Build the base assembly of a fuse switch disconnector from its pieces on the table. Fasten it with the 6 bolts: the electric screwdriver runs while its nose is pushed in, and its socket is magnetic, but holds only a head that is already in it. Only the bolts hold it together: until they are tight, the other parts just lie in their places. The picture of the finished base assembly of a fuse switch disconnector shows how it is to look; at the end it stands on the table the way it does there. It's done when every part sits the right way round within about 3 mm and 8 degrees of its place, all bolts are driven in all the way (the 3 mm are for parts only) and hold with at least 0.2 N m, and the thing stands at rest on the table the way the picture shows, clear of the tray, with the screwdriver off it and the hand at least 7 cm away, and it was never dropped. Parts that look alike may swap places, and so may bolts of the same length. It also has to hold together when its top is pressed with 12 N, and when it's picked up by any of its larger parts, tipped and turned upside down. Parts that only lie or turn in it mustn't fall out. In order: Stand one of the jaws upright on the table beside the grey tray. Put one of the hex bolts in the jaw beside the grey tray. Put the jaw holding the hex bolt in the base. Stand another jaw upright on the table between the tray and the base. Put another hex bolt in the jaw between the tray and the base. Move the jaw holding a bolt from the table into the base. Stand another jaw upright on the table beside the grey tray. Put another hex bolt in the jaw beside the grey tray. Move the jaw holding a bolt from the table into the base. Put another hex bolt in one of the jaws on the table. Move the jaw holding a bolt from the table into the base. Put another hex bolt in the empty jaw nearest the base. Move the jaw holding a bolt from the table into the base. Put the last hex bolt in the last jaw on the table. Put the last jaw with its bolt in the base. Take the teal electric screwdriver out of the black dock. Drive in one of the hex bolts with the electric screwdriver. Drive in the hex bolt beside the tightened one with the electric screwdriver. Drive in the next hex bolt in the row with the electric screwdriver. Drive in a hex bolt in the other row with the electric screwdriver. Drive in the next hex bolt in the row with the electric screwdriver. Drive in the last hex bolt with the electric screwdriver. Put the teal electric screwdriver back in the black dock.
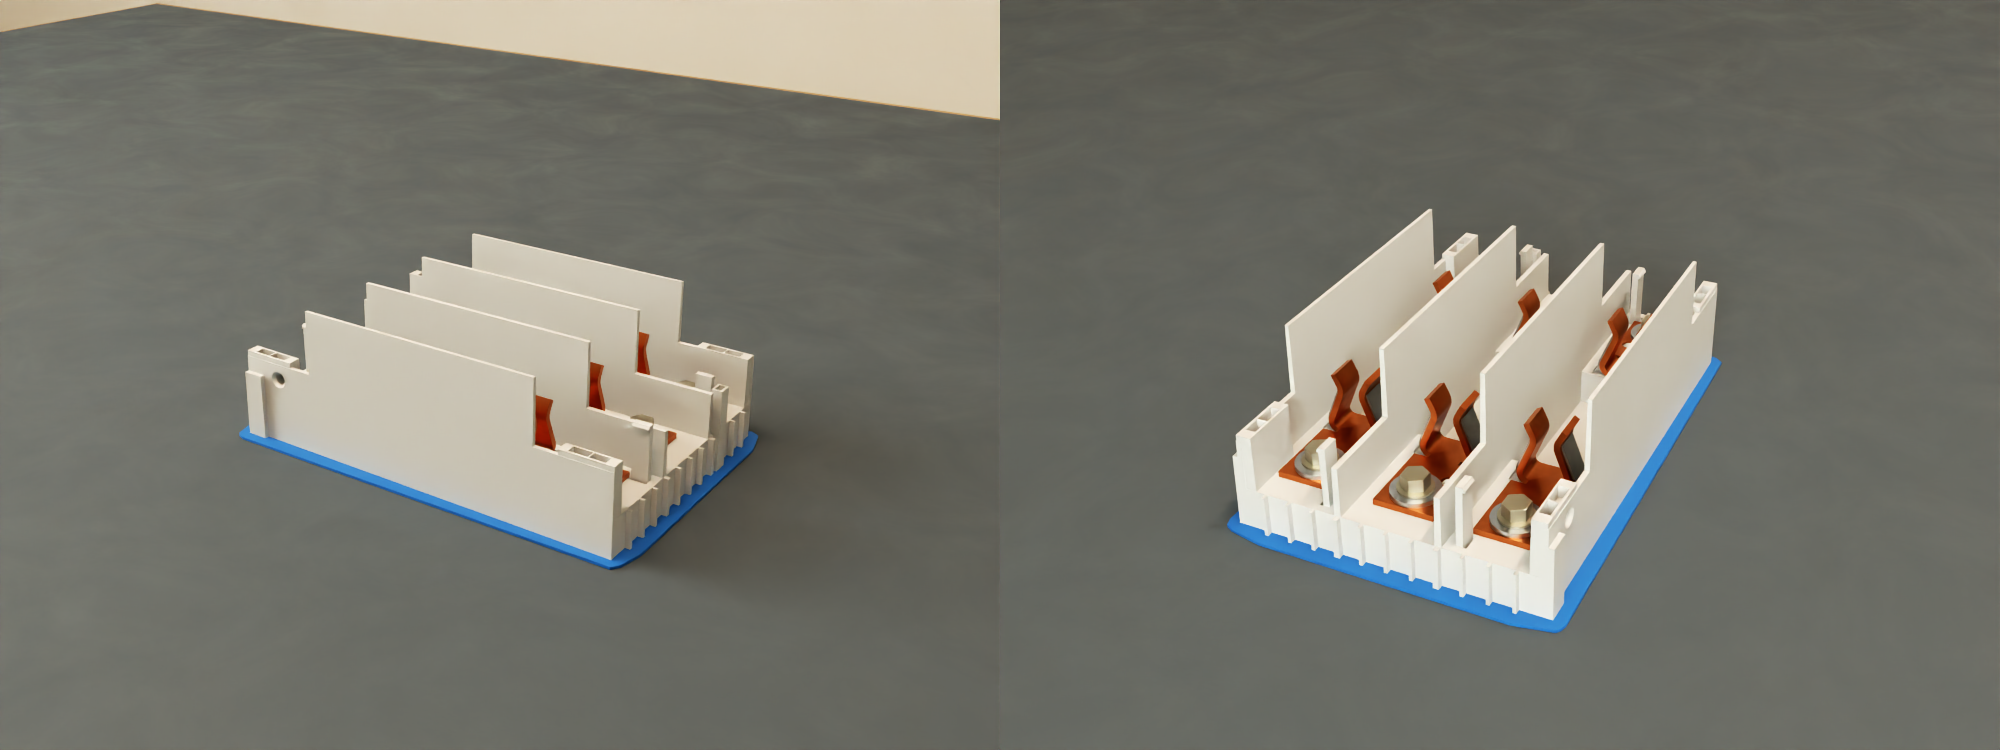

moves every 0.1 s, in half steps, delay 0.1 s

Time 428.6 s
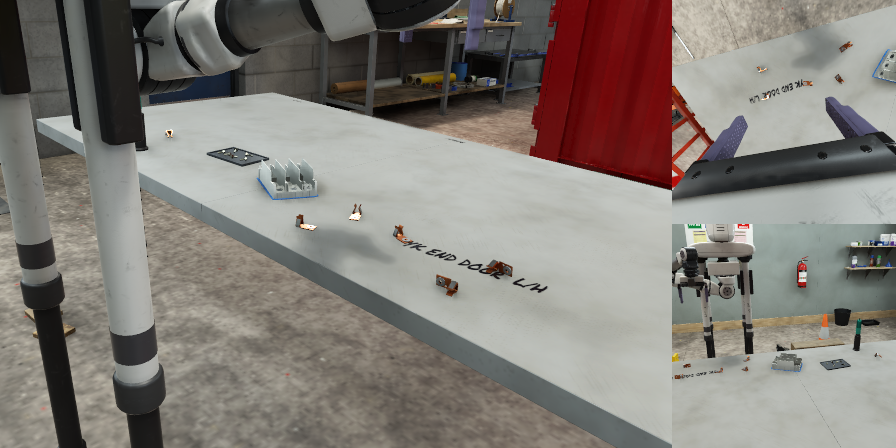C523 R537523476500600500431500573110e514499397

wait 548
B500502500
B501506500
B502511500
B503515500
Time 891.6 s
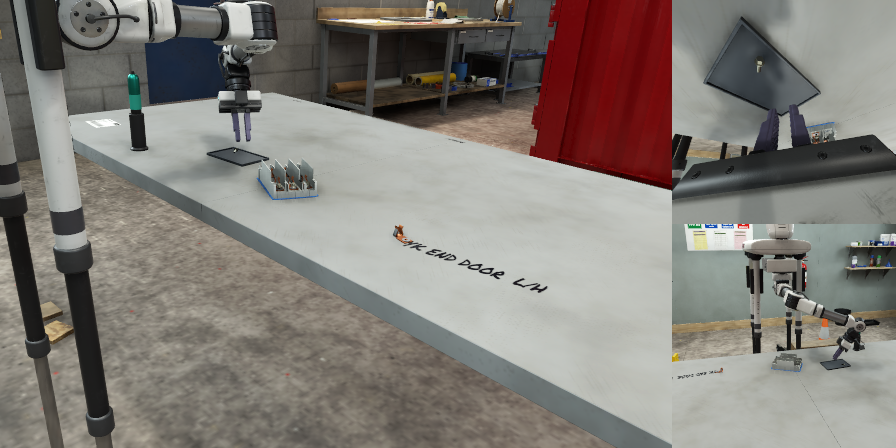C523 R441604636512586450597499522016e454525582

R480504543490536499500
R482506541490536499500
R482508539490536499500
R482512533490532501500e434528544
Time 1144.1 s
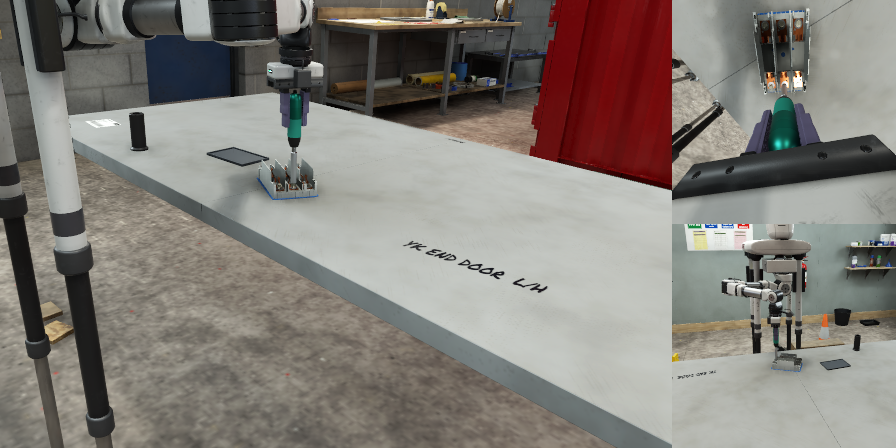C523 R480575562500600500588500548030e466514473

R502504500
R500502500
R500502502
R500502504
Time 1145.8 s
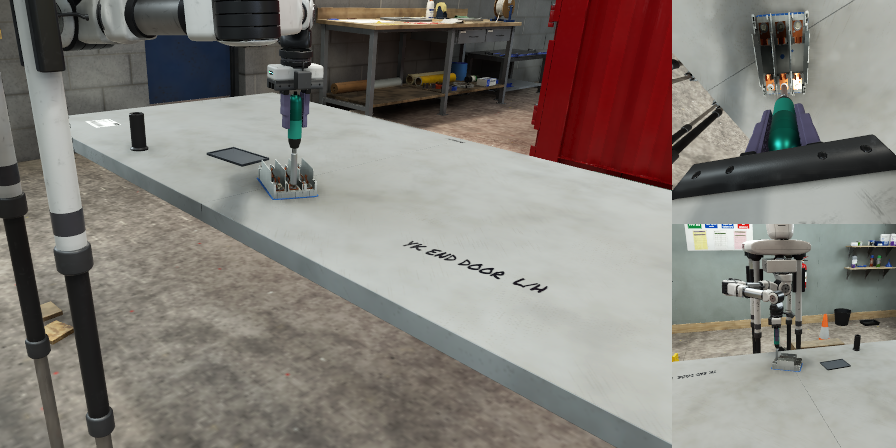C523 R480576564500600500588500548030e467514475

hold
hold
hold
hold
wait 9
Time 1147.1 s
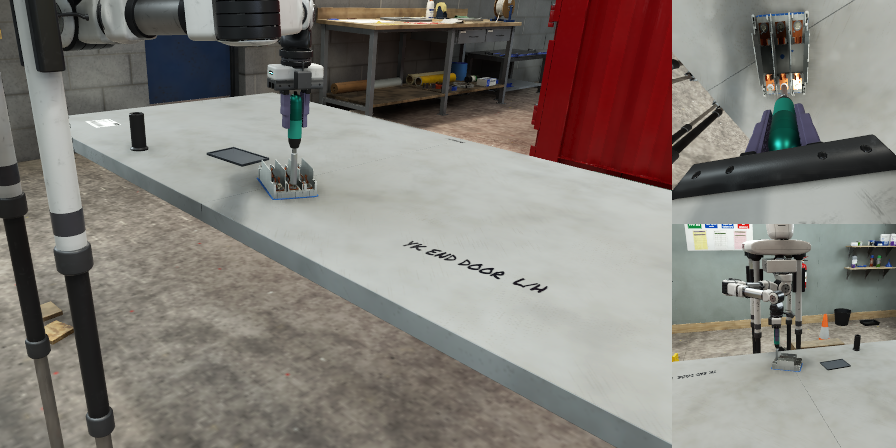C523 R480576564500600500588500548030e467514475

hold
hold
hold
hold
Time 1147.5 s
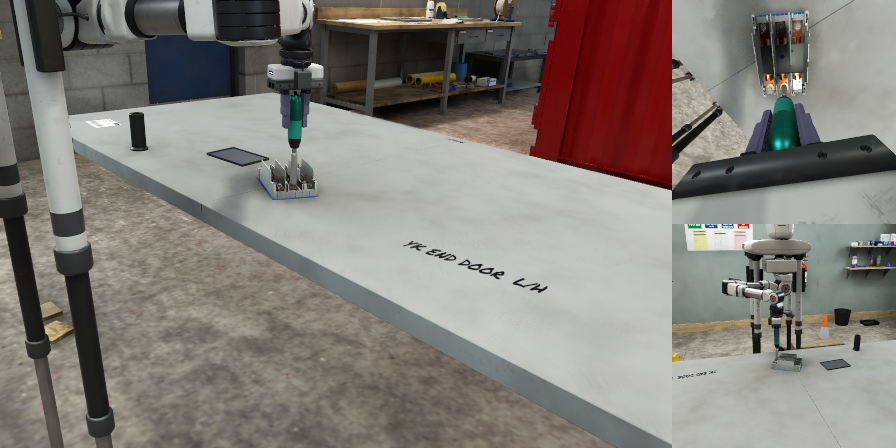C523 R480576564500600500588500548030e467514475

hold
hold
hold
hold
hold
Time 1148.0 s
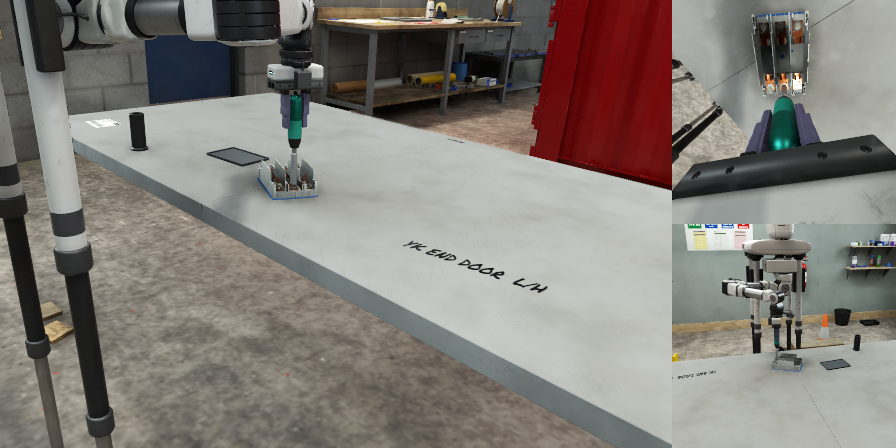C523 R480576564500600500588500548030e467514475

hold
hold
hold
hold
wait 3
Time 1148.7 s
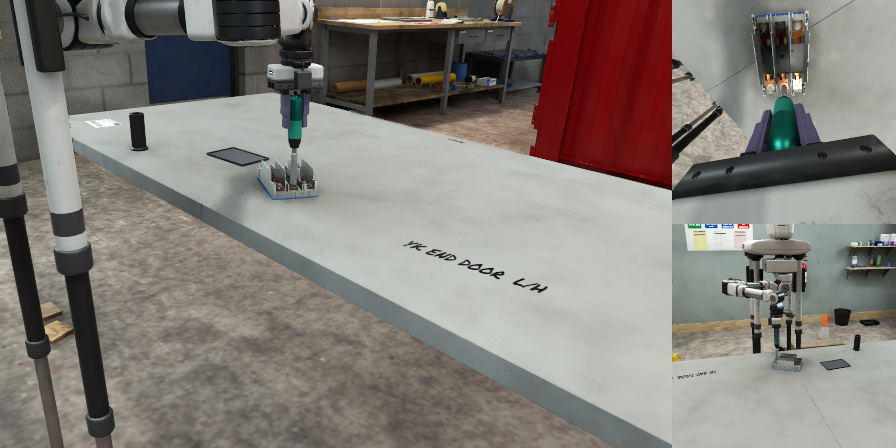C523 R480576564500600500588500548030e467514475

hold
hold
hold
hold
hold
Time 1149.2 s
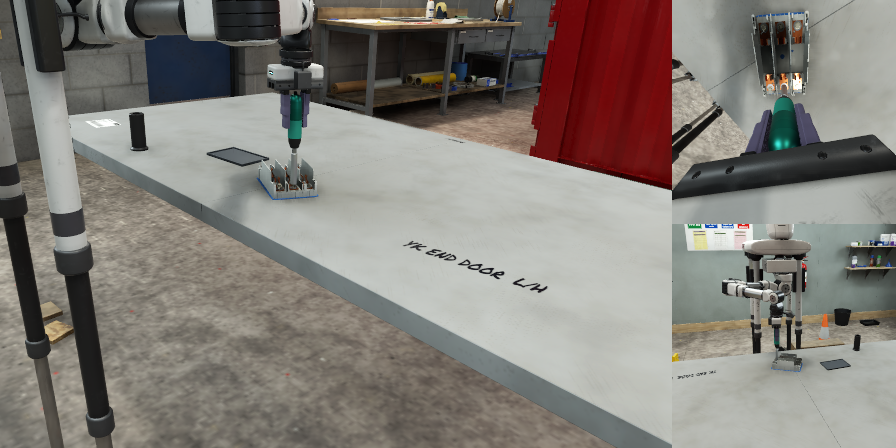C523 R480576564500600500588500548030e467514475

hold
hold
hold
hold
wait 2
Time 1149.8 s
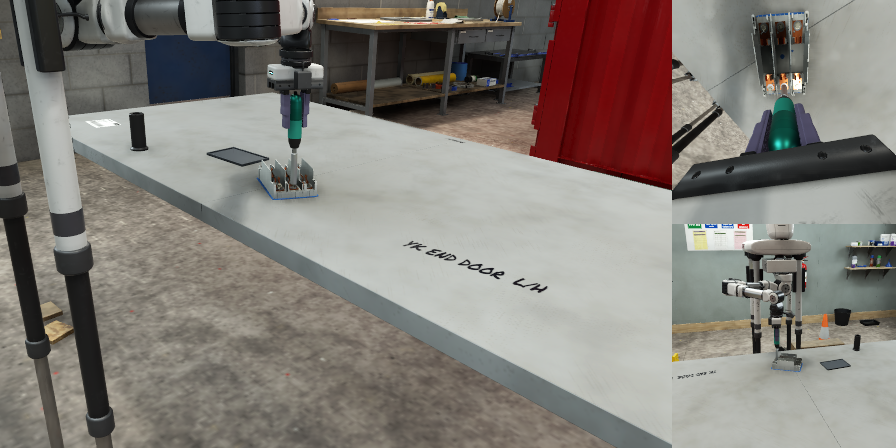C523 R480576564500600500588500548030e467514475

hold
hold
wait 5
R498500500
R498502500
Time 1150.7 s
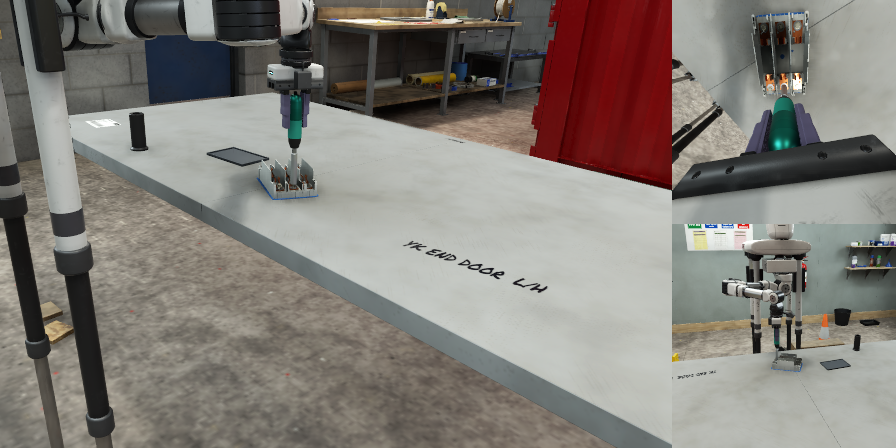C523 R480576564500600500588500548030e467514475

R498506500
R498508502
R498510502
R498512502
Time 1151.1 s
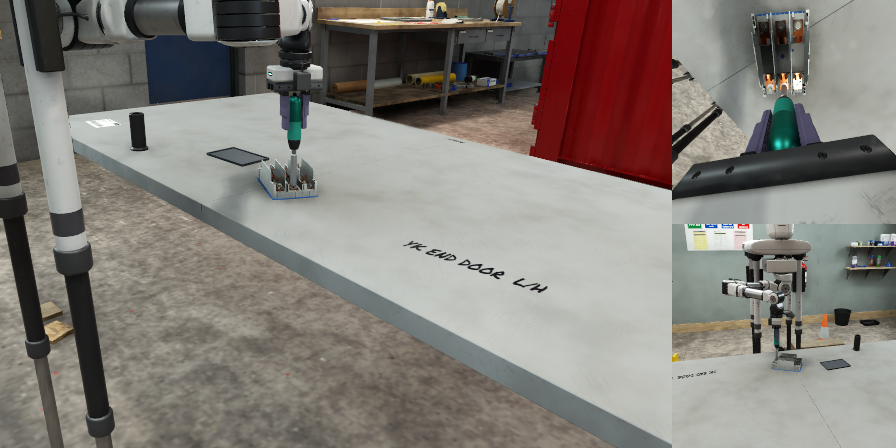C523 R479577564500600499588500548030e467515475

R500510502
R500510502
hold
R500510502
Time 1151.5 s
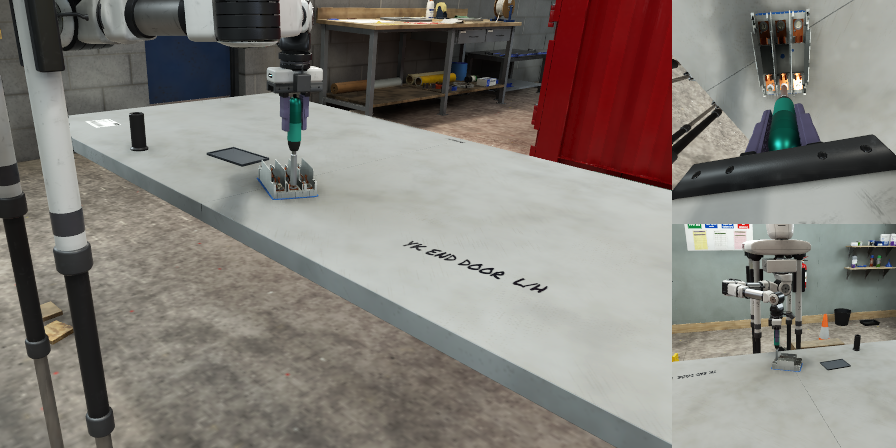C523 R480578564500600499588500548030e467515475

hold
hold
hold
R502508500
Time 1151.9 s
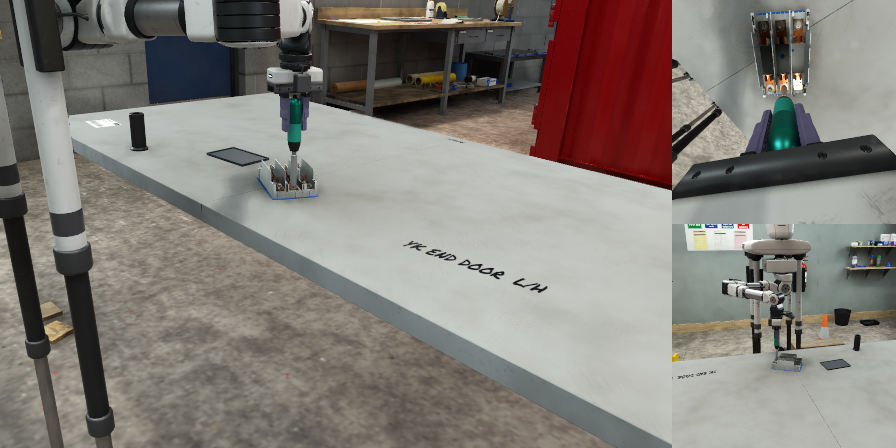C523 R480578564500600499588500548030e467515475

hold
R502510500
hold
hold
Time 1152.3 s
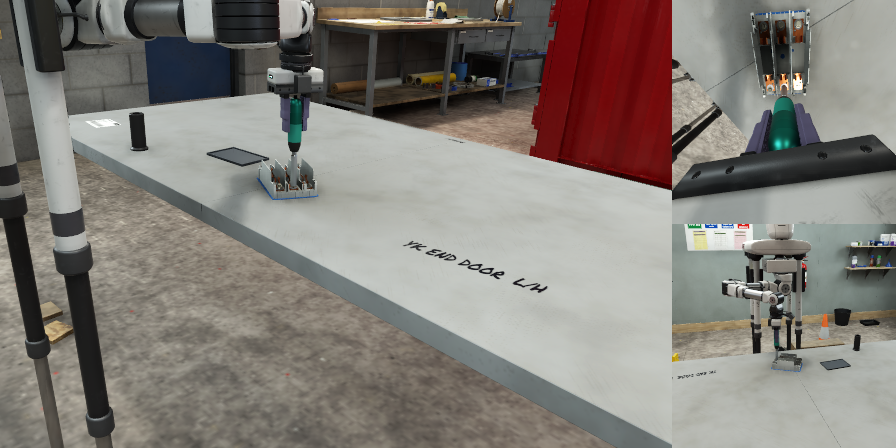C523 R480578564500600500588500548030e467515474

hold
hold
R500510500
hold
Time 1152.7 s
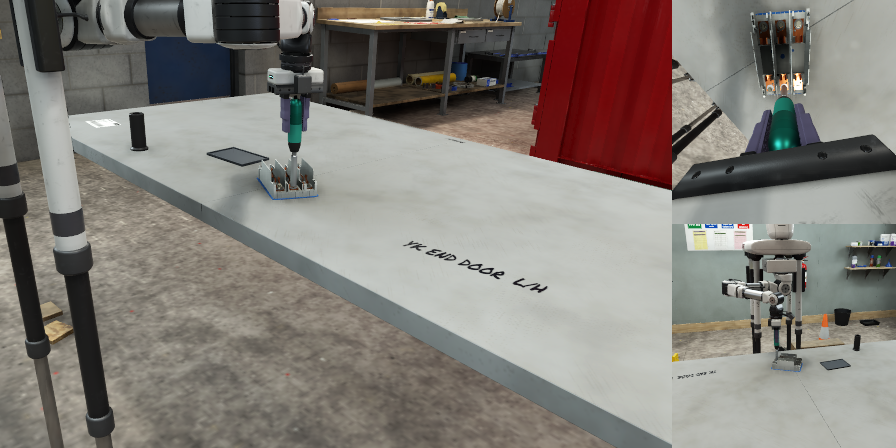C523 R480579563500600500588500548030e467515474

R502510502
R502510502
hold
hold
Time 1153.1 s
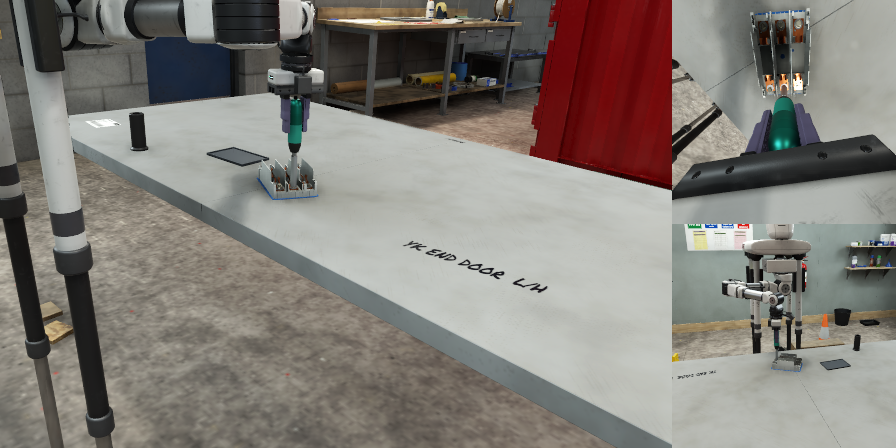C523 R480579564499600500588501548030e467516475

R500512502
hold
hold
hold
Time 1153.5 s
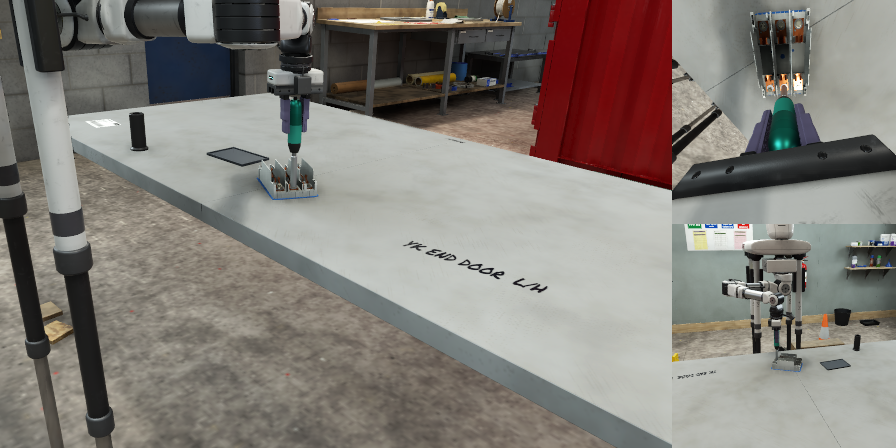C523 R480579564500600500588500548030e467516475

R500512500
hold
hold
hold
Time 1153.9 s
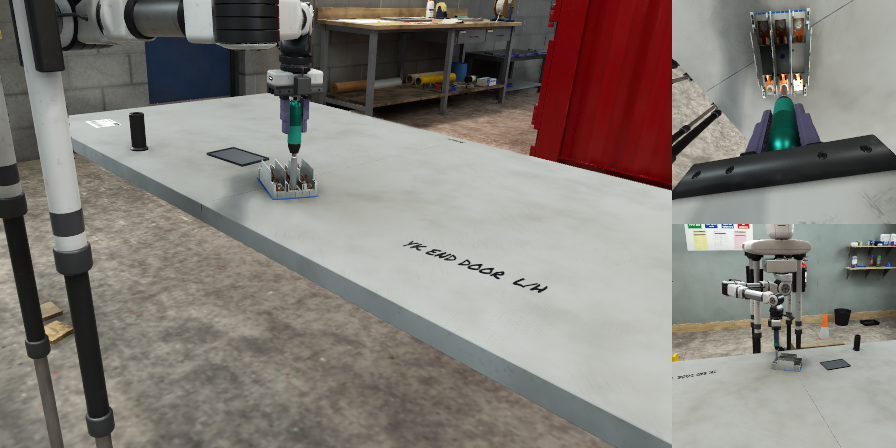C523 R480579564500600500588500548030e467516474

hold
hold
hold
hold
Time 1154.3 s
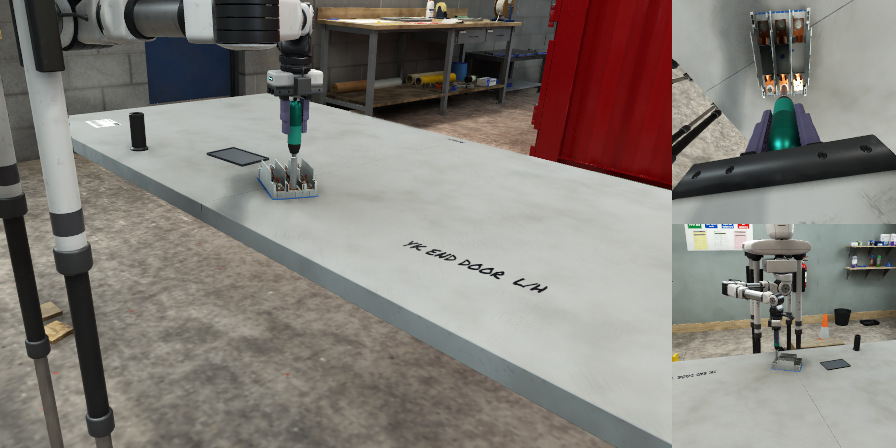C523 R480579563500600500587500548030e467516474

hold
hold
hold
hold
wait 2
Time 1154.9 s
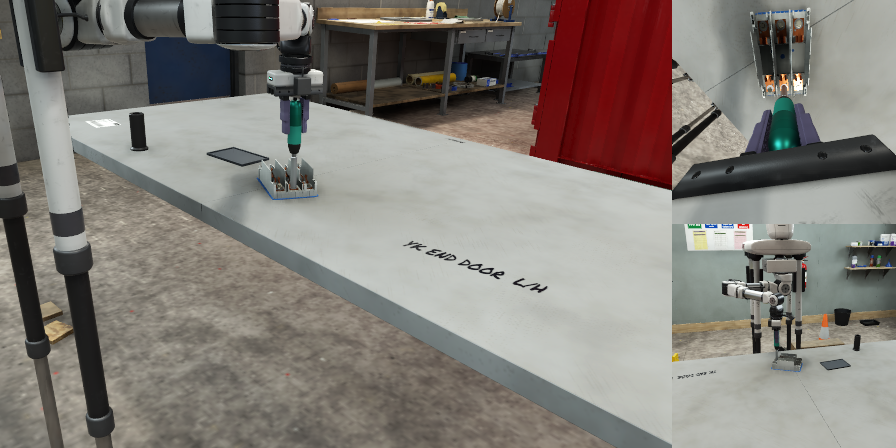C523 R480579564500600500588500548030e467516474

hold
hold
hold
hold
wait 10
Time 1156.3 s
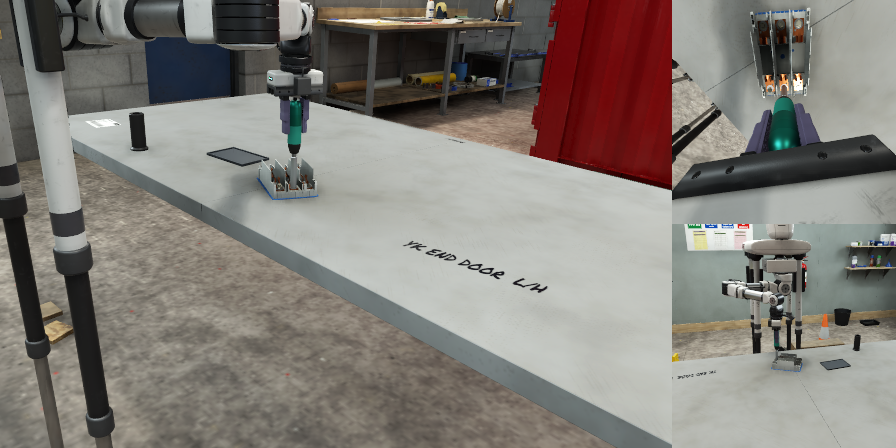C523 R480579564500600500588500548030e467516474

hold
hold
hold
hold
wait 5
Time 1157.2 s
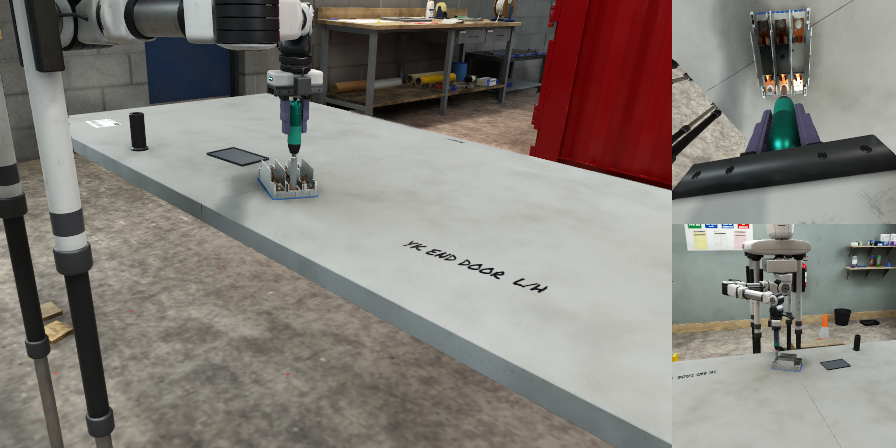C523 R480579564500600500588500548030e467516474

hold
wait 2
R500506502
R500504502
R500496502
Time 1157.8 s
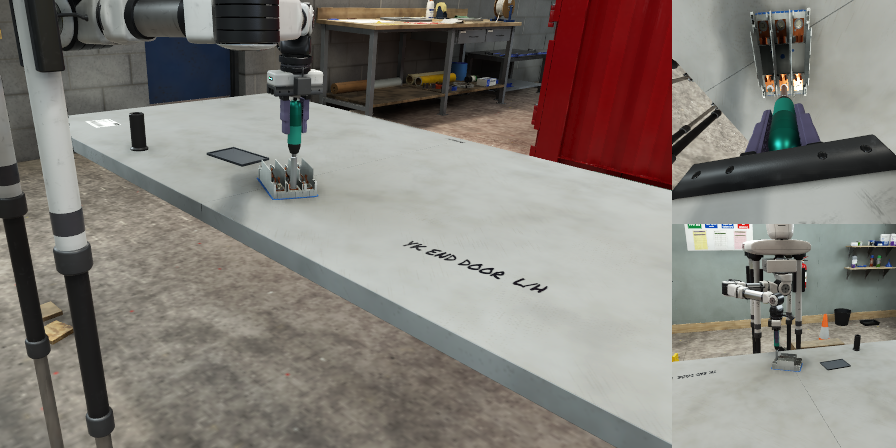C523 R480579564500600500588500548030e467516474

R500486502
R500472502
R498452504
R498434502e496476500
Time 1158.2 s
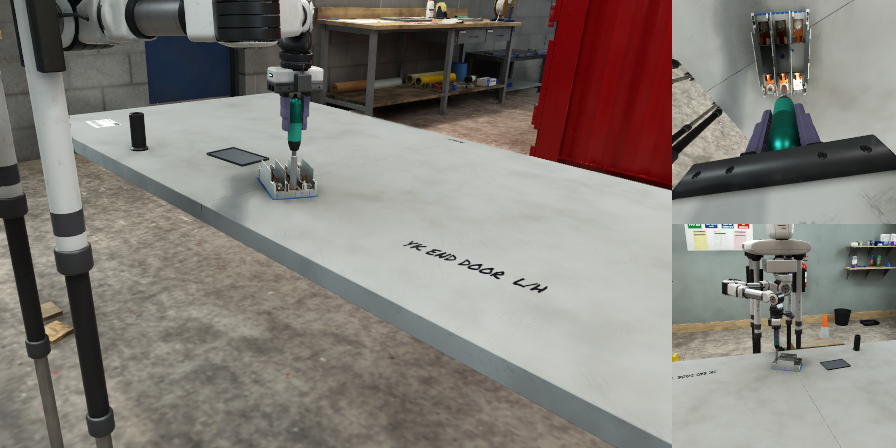C523 R480575564500600500588500548030e467513474

R496422498
R494414494
R488412493
R480438491
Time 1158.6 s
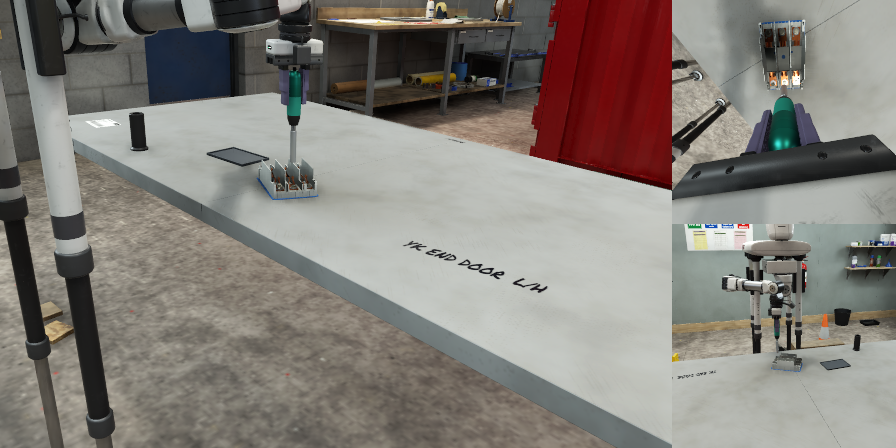C523 R479559563500600501588500548030e465506474

R475480489
R475526489
R481562491500500500500
R488568495
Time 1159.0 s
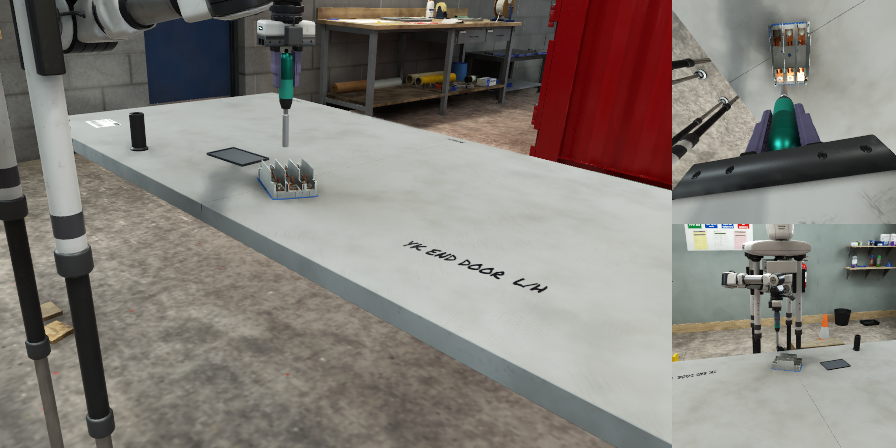C523 R474558561500600500588500548030e464507471

R494552494
R498528496
hold
hold
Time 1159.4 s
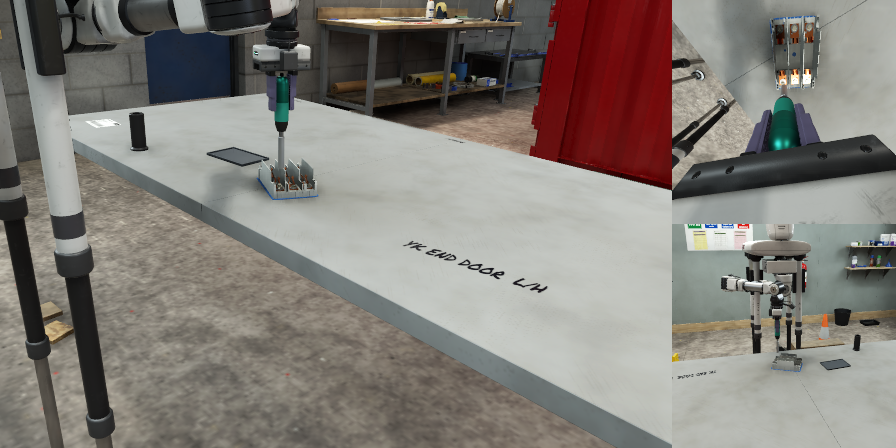C523 R473567560500600501588500548030e464510470

hold
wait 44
R500500500
R500504498
R498510498
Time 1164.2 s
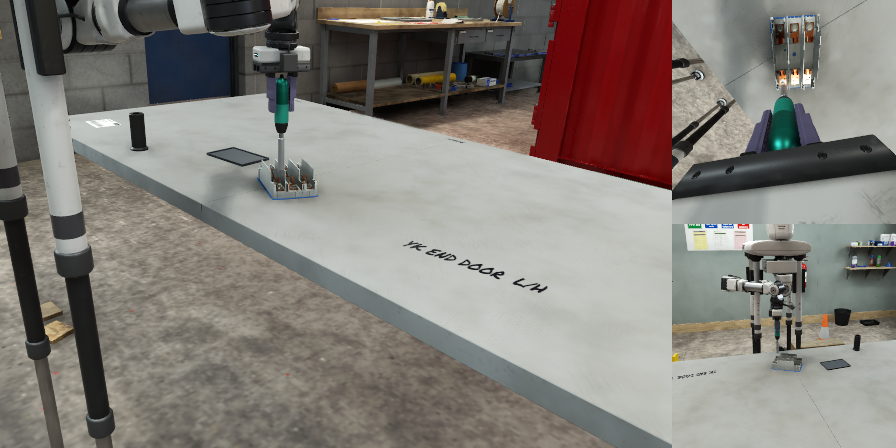C523 R473568560500600501588500548030e464510470

R498518496
R496524496
R498526496
R498524498
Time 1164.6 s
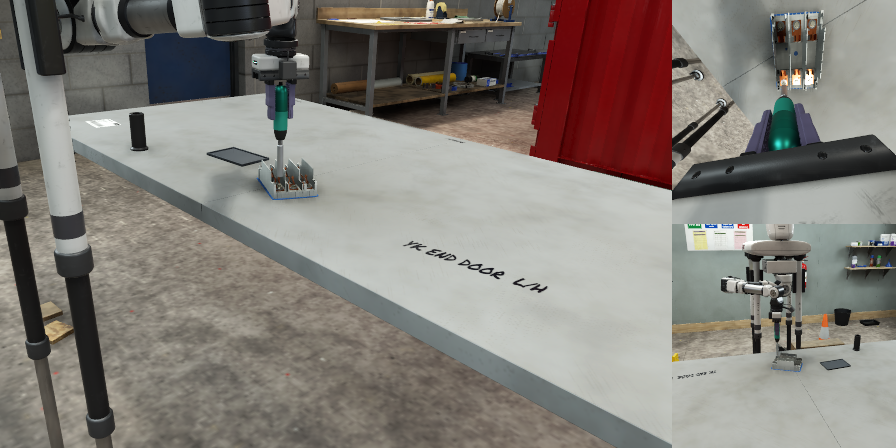C523 R472572560500600501588500548030e463513469

R498518496
R498512498
R500504498
hold
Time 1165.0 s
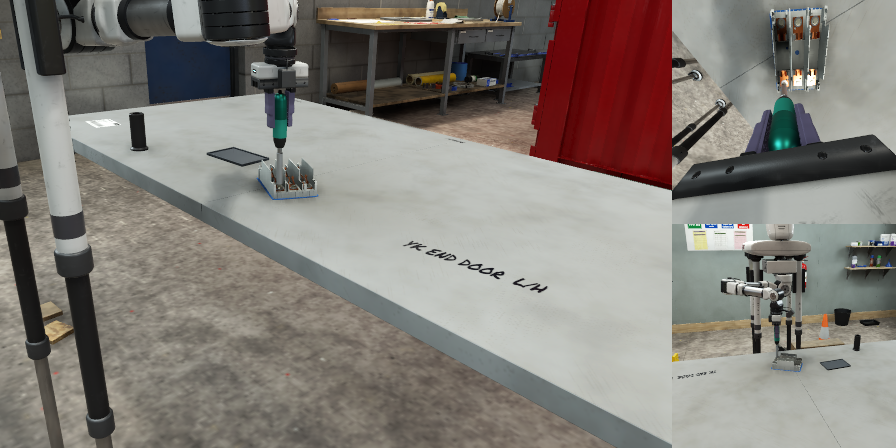C523 R472576559500600501588500548030e463514469

R500498500
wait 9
R500498502
hold
R500500500
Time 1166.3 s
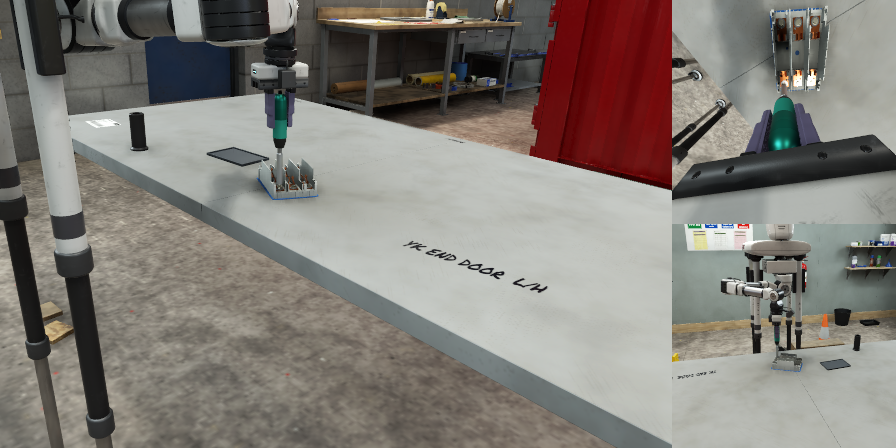C523 R472575560500600501588500548030e464514469

R500502500
hold
R500500504
R500502506
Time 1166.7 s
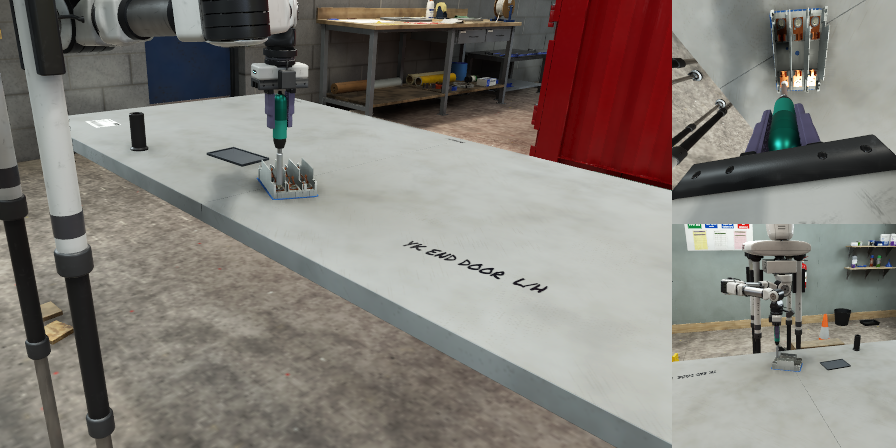C523 R472576560500600501588500548030e464514469

R498502506
R498500504
R498500504
hold
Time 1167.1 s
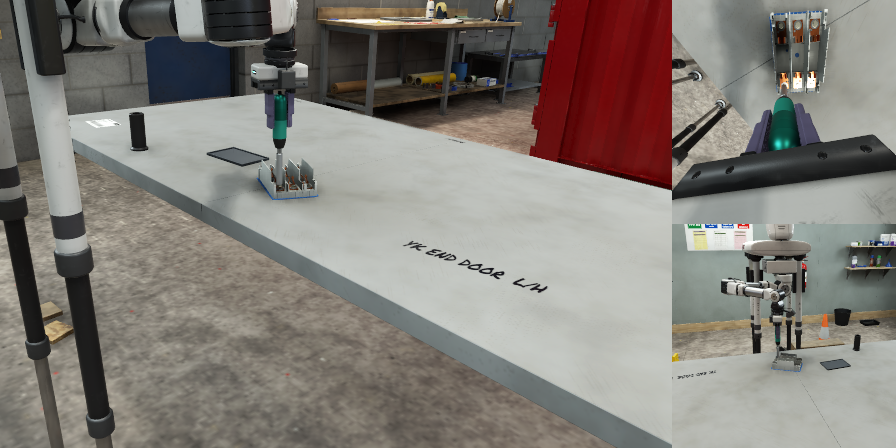C523 R472576561500600500588500548030e464514471

hold
hold
hold
hold
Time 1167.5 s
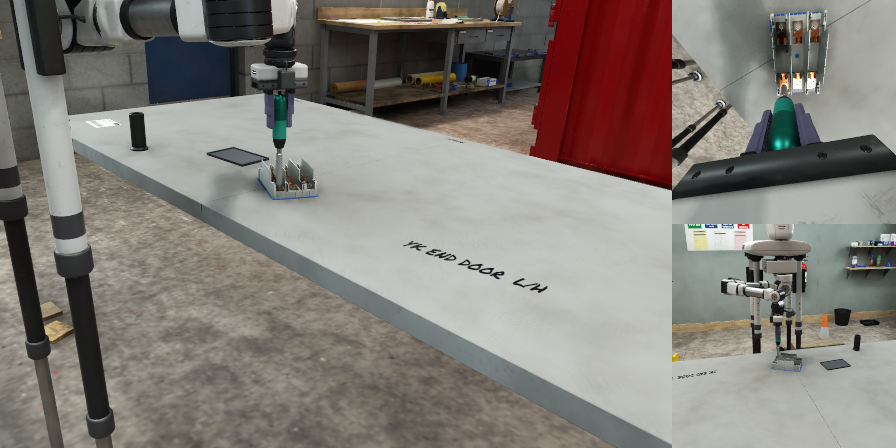C523 R472576561500600501588500548030e464514471

hold
hold
hold
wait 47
R500502500
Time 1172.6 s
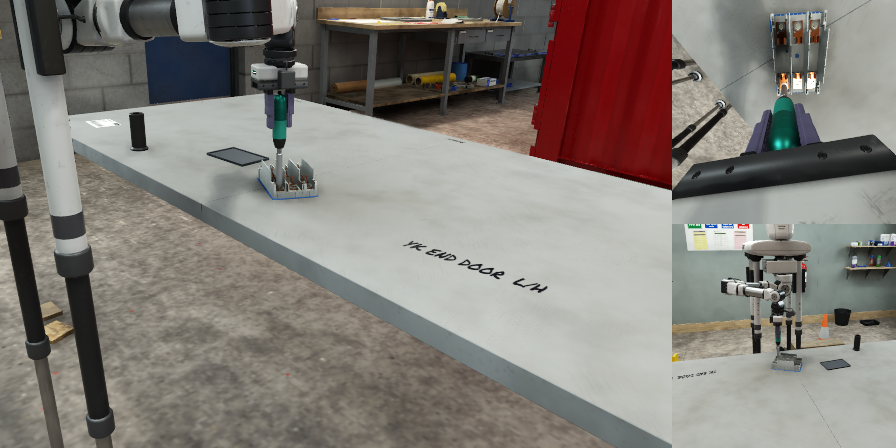C523 R472576561500600501588500548030e464514471

R500504498
R500506498
R502506498
R500506498
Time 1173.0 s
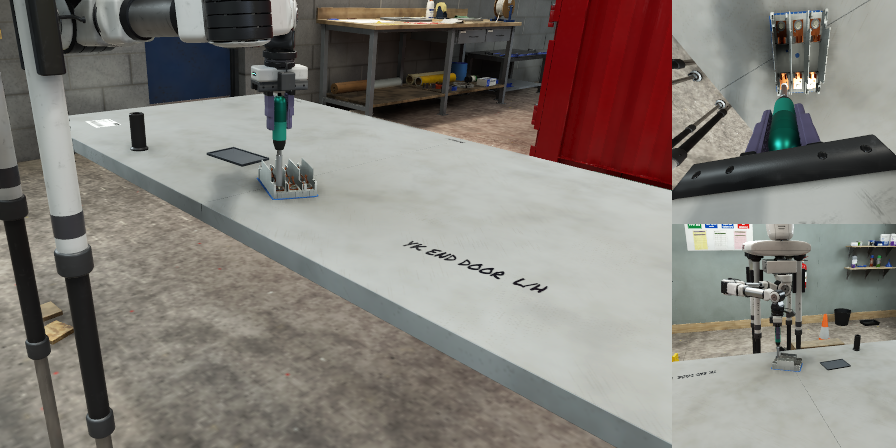C523 R472577561500600501588500548030e464515470

R500510498
R500512498498500500500
R500510498
R500510498
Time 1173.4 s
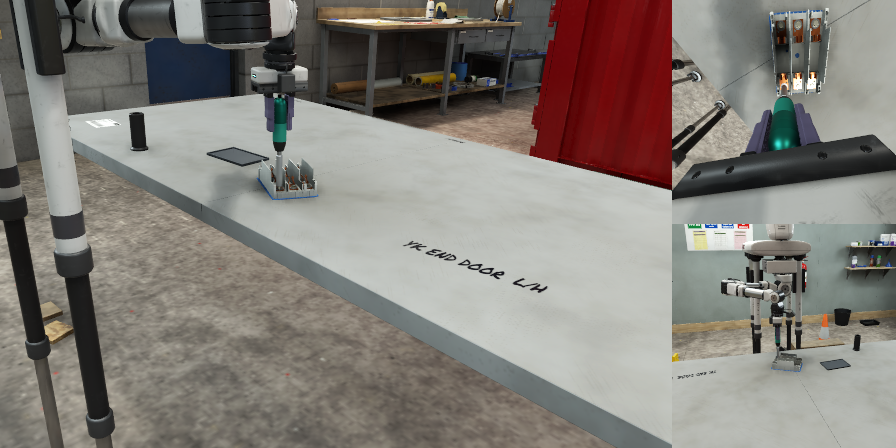C523 R472578561500600501588499548030e464515470

R500510498
hold
hold
R500510500
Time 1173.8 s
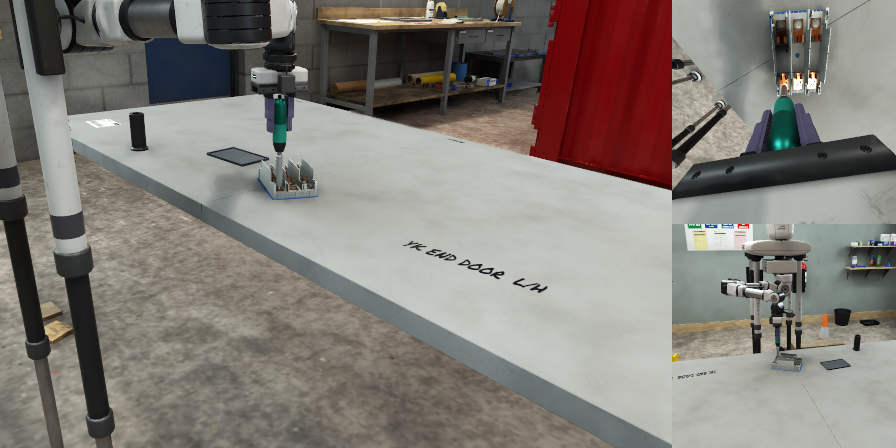C523 R472578561500600501588499548030e464515470

hold
hold
R500510498
R500512498
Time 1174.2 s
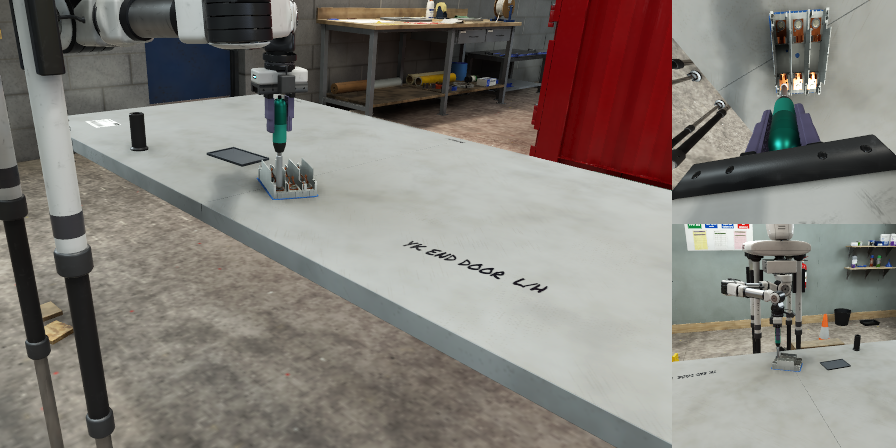C523 R472578561500600500588500548030e464515471

hold
hold
hold
R500512500
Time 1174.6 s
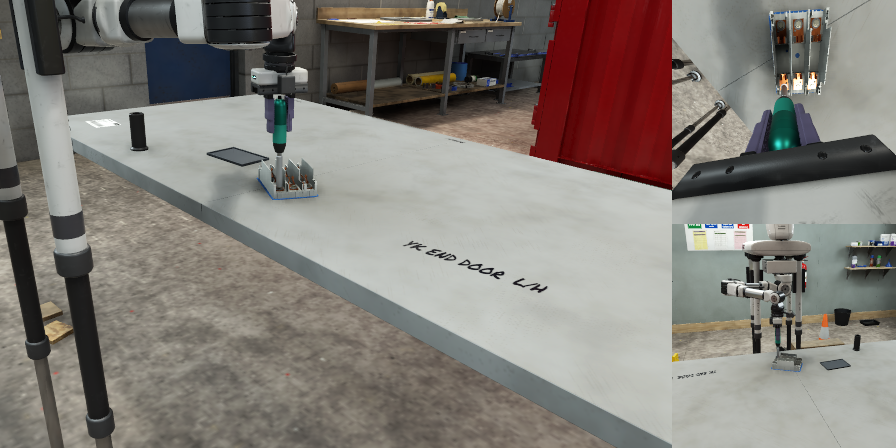C523 R472578561500600501588500548030e464515470

hold
R500512500
R502512498
hold
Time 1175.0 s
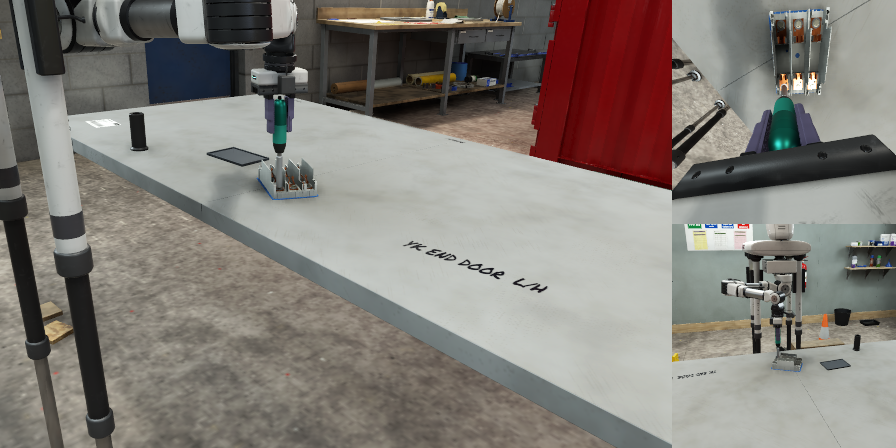C523 R472579561500600500588500548030e465515471

R502514498
hold
R500514498
hold
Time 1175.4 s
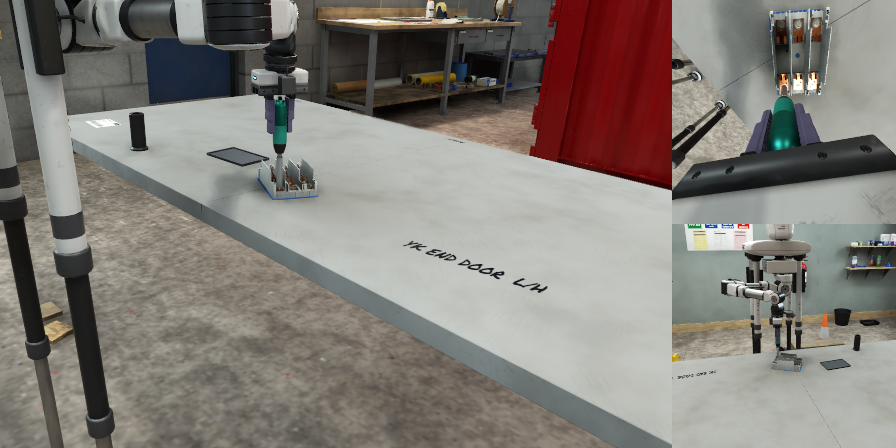C523 R472579561500600501588500548030e465516471

R500514498
hold
R500514498
R498514498
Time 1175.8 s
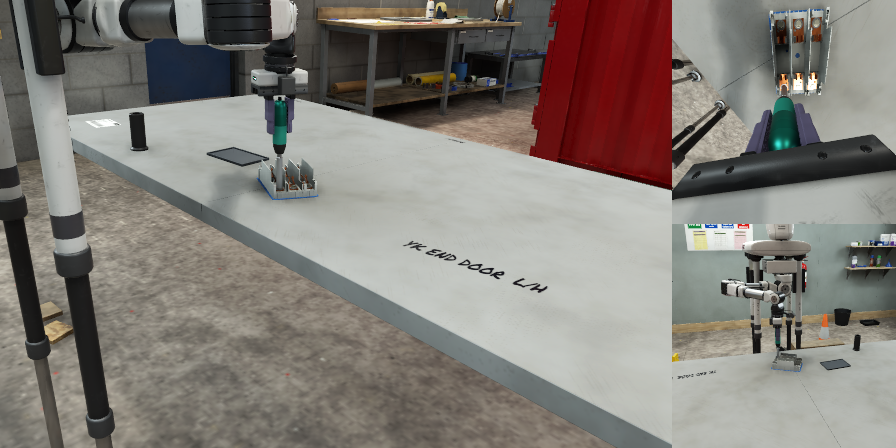C523 R472579561500600501588500548030e464516470

hold
hold
hold
hold
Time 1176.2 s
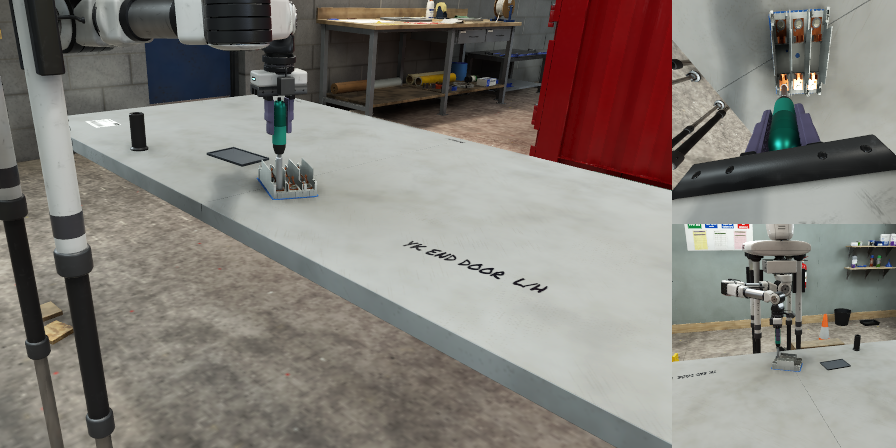C523 R472579561501600501588499548030e464516470

hold
hold
hold
hold
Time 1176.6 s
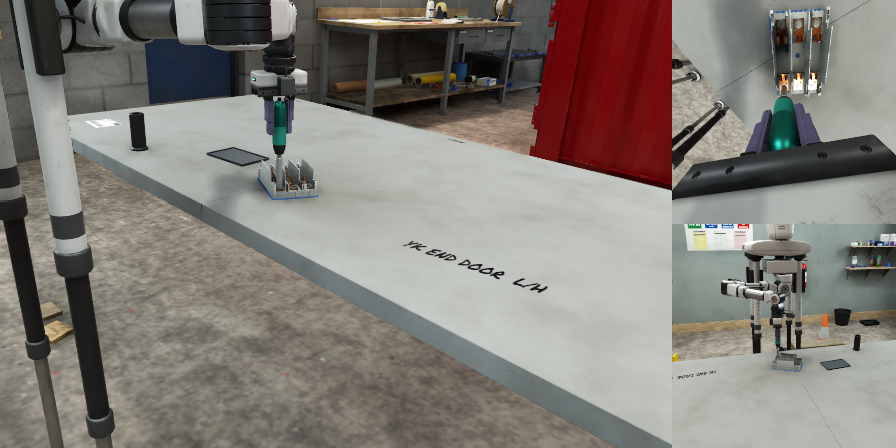C523 R472579561501600501587499549030e464516470

hold
hold
hold
hold
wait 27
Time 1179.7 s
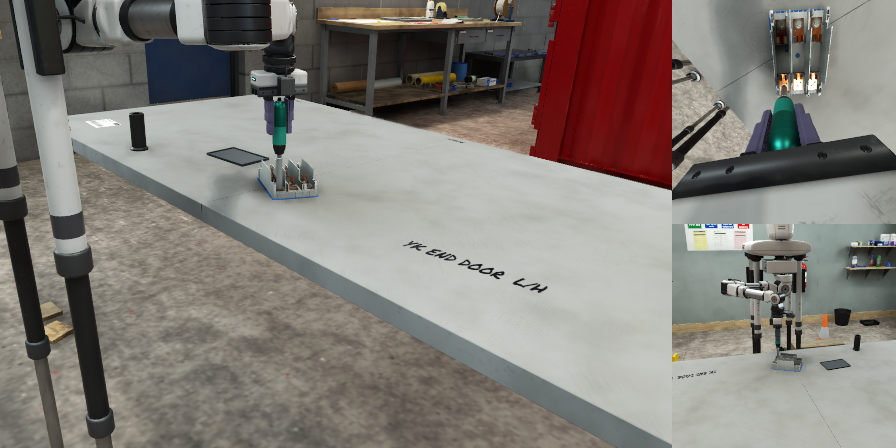C523 R472579561501600501588499548030e464516470

hold
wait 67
R500508498
R500504498
R500494498
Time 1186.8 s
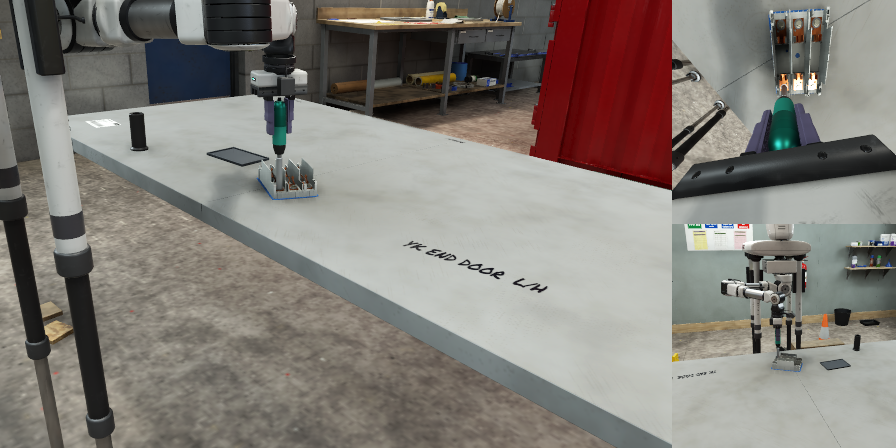C523 R472579561500600501588499548030e464516470

R498484498
R500466500
R502442500
R502420500
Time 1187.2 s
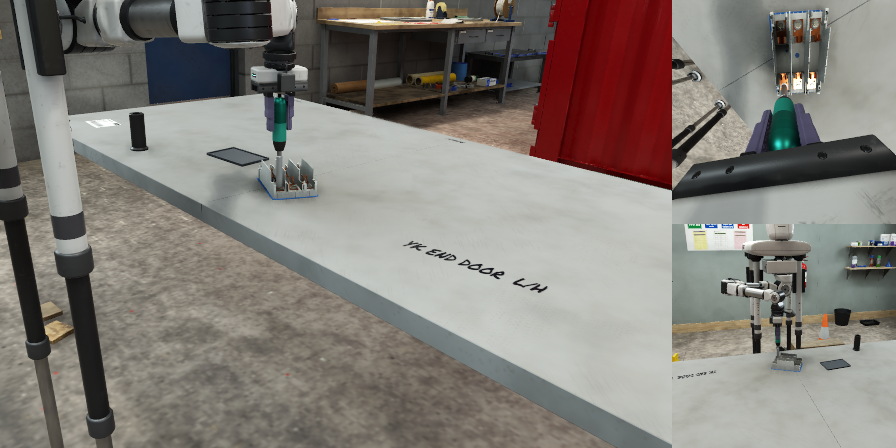C523 R472574561500600500588500548030e464512471

R498406498e496462500
R492400502
R486404509
R471426524
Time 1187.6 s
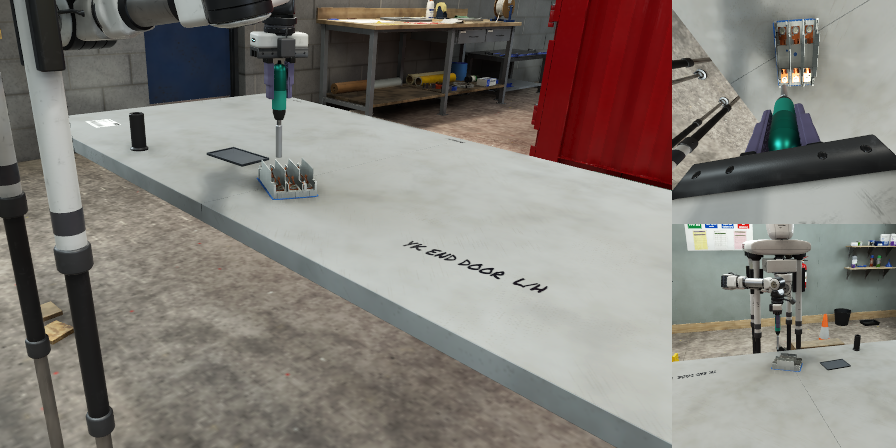C523 R471555561500600500588500548030e463503471

R454450540
R435476558
R421492568
R416498573
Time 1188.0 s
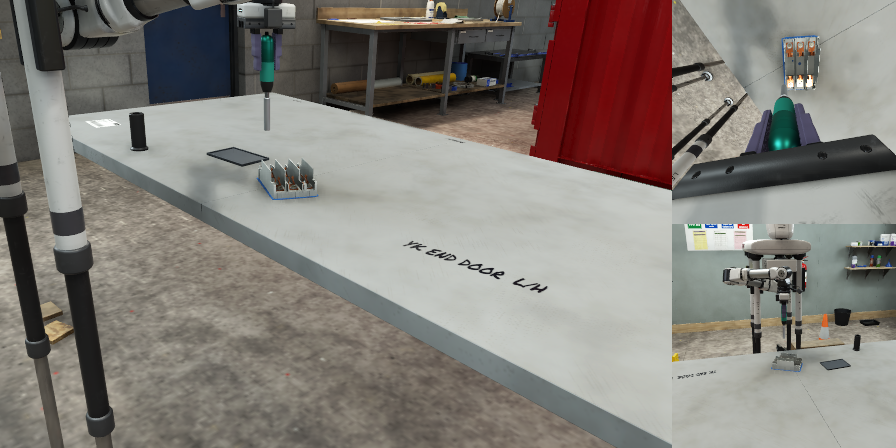C523 R460547570500600500588500548030e467496482

R416498571
R418496570500500502500
R416496571
R416500571e518498607
